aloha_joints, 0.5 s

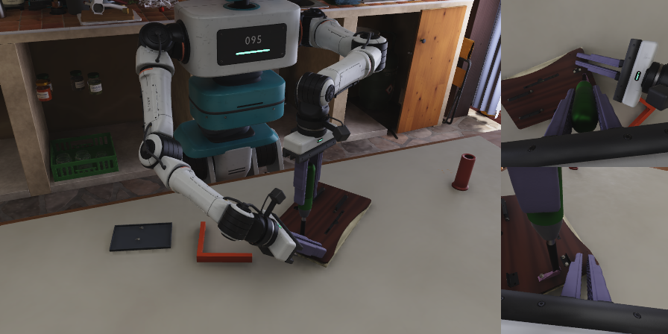R joints 47 14 -36 51 -91 75 -82, 571 -18 32, 0 82 -57, 100 0 0, 9. L joints 93 -1 -91 61 -87 91 81, 522 -35 164, 0 0 -100, 34 -94 0, 32. Torso joints 338. Base. Camera 1269 -531 774, -77 37 -52, 42 91 2
[1.624, -0.010, -1.590, 1.057, -1.516, 1.580, 1.417, 0.25, 0.820, 0.249, -0.634, 0.893, -1.587, 1.308, -1.431, 0.07, 0.338, 0.000, 0.000, 0.000]

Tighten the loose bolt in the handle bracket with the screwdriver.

[1.649, -0.013, -1.575, 1.068, -1.500, 1.605, 1.432, 0.00, 0.819, 0.249, -0.636, 0.891, -1.590, 1.307, -1.431, 0.08, 0.338, 0.000, 0.000, 0.001]
